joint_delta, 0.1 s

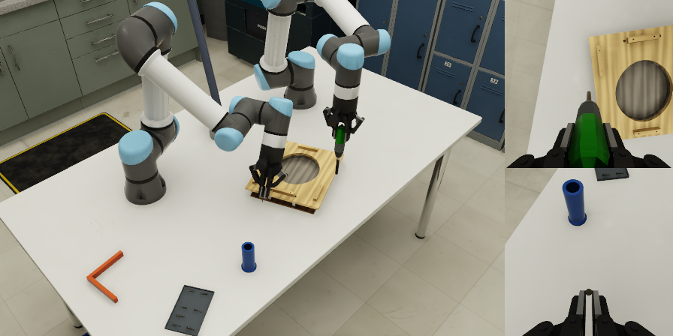R joints 24 7 120 125 120 92, 476 -217 141, 19 -46 -87, -92 -38 0, 6. L joints 24 16 84 99 89 -52, 557 53 266, 0 -1 -100, -97 -25 0, 30. Camera 1286 -1001 1202, -56 51 -65, 69 72 -3

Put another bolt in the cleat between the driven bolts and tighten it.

R550538447458492557494 L454485509492501455488
